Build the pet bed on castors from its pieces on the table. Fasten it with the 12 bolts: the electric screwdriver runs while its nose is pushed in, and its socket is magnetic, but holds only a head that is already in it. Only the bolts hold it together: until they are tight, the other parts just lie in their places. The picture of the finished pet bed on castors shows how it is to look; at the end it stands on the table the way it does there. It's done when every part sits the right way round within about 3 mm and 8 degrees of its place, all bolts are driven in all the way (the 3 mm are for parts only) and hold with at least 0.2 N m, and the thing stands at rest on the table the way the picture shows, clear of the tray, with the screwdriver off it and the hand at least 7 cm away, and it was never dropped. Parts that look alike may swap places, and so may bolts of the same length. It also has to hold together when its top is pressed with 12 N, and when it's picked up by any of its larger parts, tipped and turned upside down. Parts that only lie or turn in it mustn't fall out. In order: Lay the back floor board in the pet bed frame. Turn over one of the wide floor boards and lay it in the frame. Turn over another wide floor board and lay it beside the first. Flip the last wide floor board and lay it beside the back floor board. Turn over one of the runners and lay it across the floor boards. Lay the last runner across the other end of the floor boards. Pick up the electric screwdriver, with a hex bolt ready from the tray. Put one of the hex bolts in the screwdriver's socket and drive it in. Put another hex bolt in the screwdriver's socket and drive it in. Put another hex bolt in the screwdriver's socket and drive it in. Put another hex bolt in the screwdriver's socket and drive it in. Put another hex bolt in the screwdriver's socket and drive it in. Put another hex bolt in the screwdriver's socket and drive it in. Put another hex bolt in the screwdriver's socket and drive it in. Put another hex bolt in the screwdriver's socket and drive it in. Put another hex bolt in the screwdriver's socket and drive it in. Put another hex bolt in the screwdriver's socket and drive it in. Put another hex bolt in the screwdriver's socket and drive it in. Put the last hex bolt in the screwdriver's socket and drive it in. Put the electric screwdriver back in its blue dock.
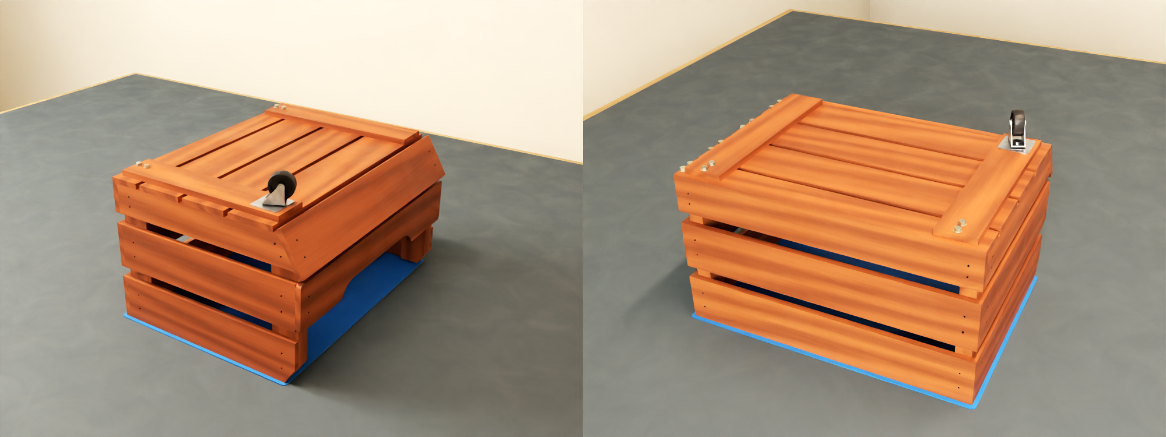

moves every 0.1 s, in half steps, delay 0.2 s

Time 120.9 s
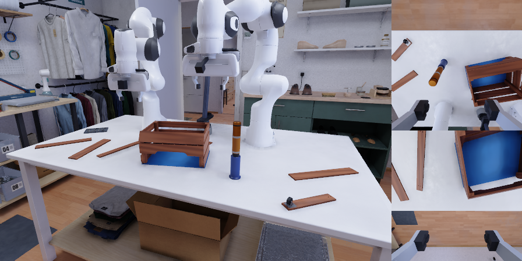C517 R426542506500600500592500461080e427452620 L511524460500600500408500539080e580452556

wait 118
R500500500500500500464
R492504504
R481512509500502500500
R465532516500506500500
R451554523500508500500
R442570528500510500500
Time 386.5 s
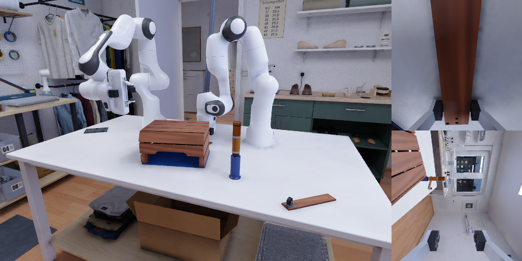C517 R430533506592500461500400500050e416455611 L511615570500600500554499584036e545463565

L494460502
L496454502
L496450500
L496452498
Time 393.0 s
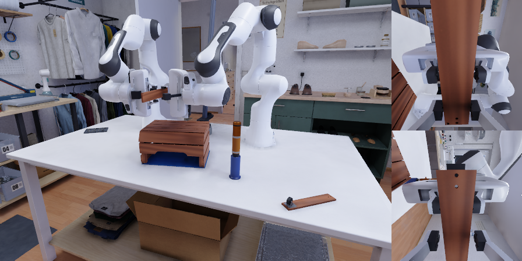C517 R458533494592498461498400500050e423457606 L461533505408500540500400500036e571454549

R500500500500500500460
R500500500500500500460
R500500500500500500460
R500500500500500500460
R500500500500500500490
R500500500500500500490
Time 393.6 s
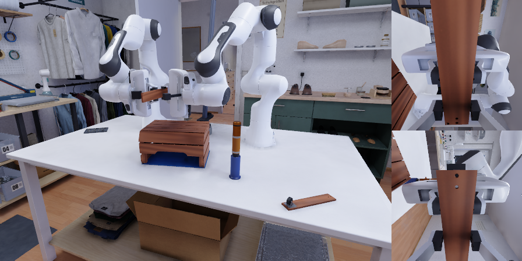C517 R458533494592498461498400500037e423457606 L461533505408500540500400500036e571454549

R500500500500500500490
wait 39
L500500500500500500519
hold
hold
hold
hold
L510500495
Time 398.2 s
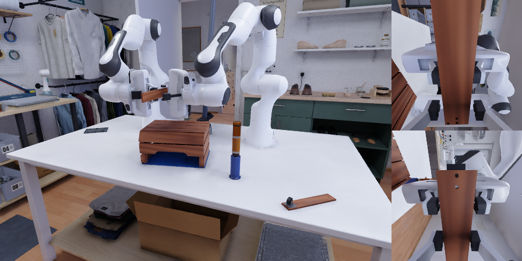C517 R458533494592498461498400500037e423457606 L461533505408500540500400500055e571454549

L525500490
R506494504502500504500 L543500479
R512490507505498510500 L554500473498502498494
R531498514510496525500 L568504458493506488500
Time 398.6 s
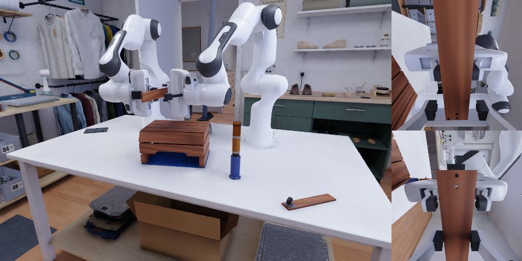C517 R458533494592499460499400500037e423456606 L465533503408500540500400500055e573454550

R545514521517494541500 L575508441491514479500
R558526527519492551500 L578512429486518473500
R558536529521492555500 L576520427482522467500
R560542530519490557500 L576526427480524465500
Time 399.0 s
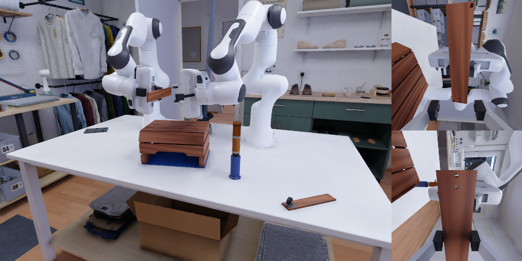C517 R465534498591522465520402491037e424454614 L479534493411511545490401505049e577454548

R560544530518490559500 L578530427478524465500
R562548530518490559500 L580534429476522467500
R562548530515492557500 L580538433476522469500
R560552530513492557500 L582544437478522471500
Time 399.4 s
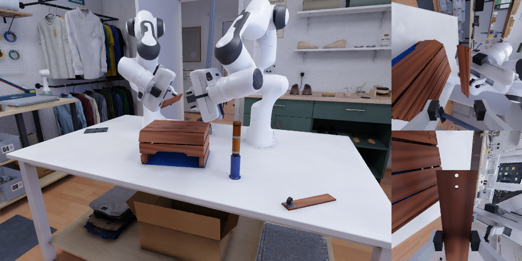C517 R477543505576561477558421481037e428453617 L496540478425539554469408523049e577455541

R560556532513492557500 L583546441478520473500
R560560532513490557500 L583548443476520475500
R560560532513490557500e544516469 L581552445477518477500
R556562531511490555500 L581554447477518477500
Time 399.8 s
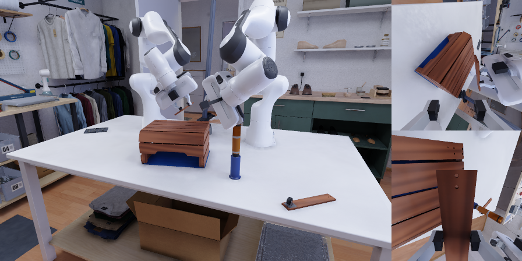C517 R490554511544589490586455478037e435455613 L514549465443561555456421543049e576458535

R550564529509490552500 L583554449477518479500
R533552522506494538500 L583554451477516481500
R519536513503496522500 L585556453477516481500
R506518504500498508500 L583556455477516483500
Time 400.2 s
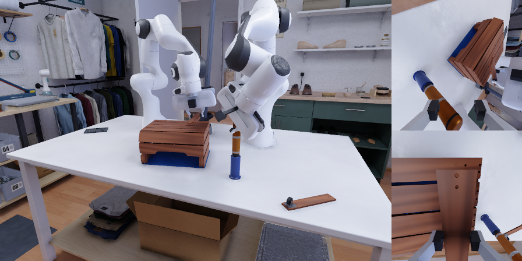C517 R501567517507600499598493482037e445460606 L531560454460577550452436561049e575461530

L585558455477514483500
L588558457477514483500
L584556457477514485500
R500500500 L582558457477514487500
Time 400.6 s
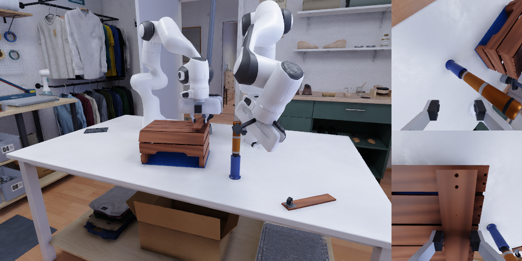C517 R502571518500600500599500483037e447461605 L549572444475588540453453575049e576463525

L584560459477514487500
L584562459477514487500e494520472
L584562459475514487500
L582564459475514489500
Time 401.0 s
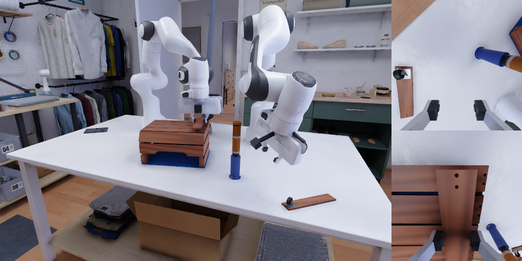C517 R502571518501600500599499483037e447461605 L567584436486595527458470586049e576467519

L584564461475514489500
L578564463477514491500
L574562465477512491500
L556552473482508493500
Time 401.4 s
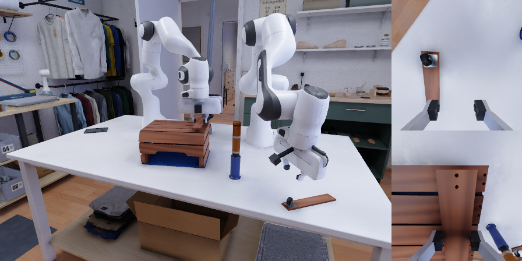C517 R502571518501600500599499483037e447461605 L585597427496599512466487593049e577473512

L535538482488506497500
L515520489492504498500
hold
hold
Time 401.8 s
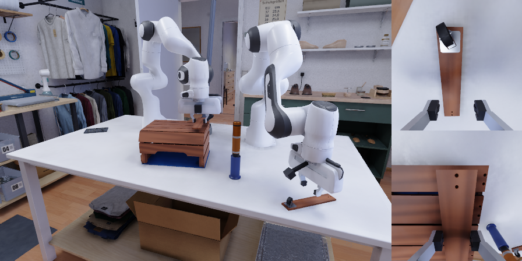C517 R502571518501600500599499483037e447461605 L595607422499600501472499596049e579478507

hold
hold
L500500500
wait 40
R504502500 L500504500
R508508500 L502516498
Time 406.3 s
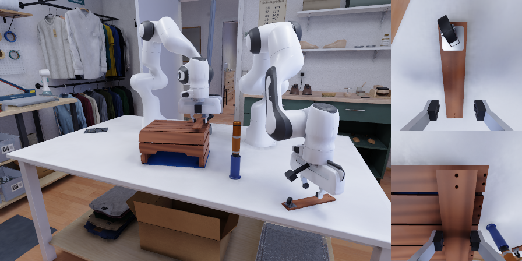C517 R502571518501600500599499483037e447461605 L595607422500600500472500596049e579478507

R510512499 L504526496
R510514499 L506528494
R510510499 L504524494
R506508500 L502518498
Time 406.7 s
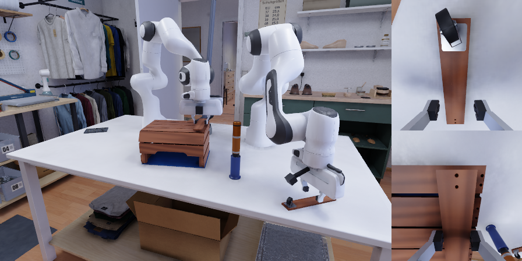C517 R504573518501600500599499483037e448462604 L596611421500600500472499596049e579481504

R502504500 L500512500
R500504502 L500508498
R498502502
R496502502 L500504500
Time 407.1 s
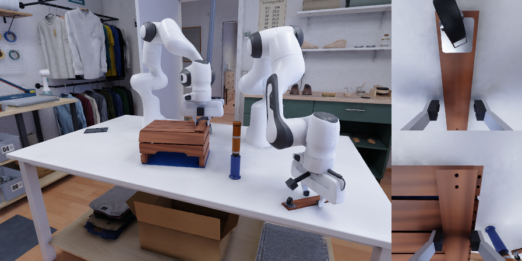C517 R505574518501600500599499483037e449462603 L596614421500600500472500596049e579483502

R496504500 L500500500500500500460
R498504498 L500502500500500500460
R500504496 L500500500500500500460
R502504496 L500500500500500500460
